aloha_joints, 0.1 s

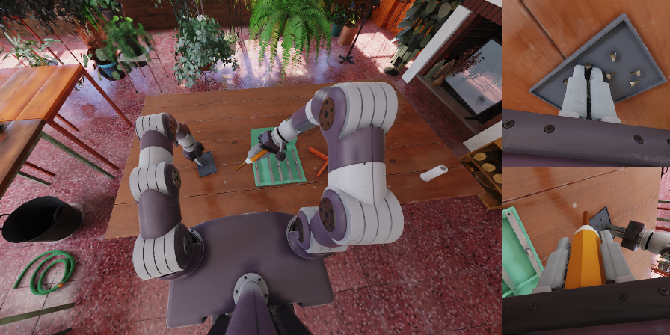R joints 4 -1 47 98 53 53 -44, 382 -67 1003, 0 64 -76, 0 76 64, 35. L joints 6 70 3 72 12 44 -145, 524 208 778, -13 -16 -98, 77 -63 0, 8. Torso joints 709. Base. Camera 9 -8 1568, 49 -6 -87, -12 -99 0
[0.110, 1.226, 0.044, 1.262, 0.204, 0.769, -2.524, 0.08, 0.071, -0.020, 0.828, 1.715, 0.931, 0.931, -0.767, 0.37, 0.709, 0.000, 0.000, 0.000]

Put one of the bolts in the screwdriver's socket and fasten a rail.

[0.114, 1.223, 0.046, 1.265, 0.205, 0.769, -2.528, 0.10, 0.072, -0.022, 0.827, 1.716, 0.930, 0.933, -0.767, 0.27, 0.709, 0.000, 0.000, 0.000]
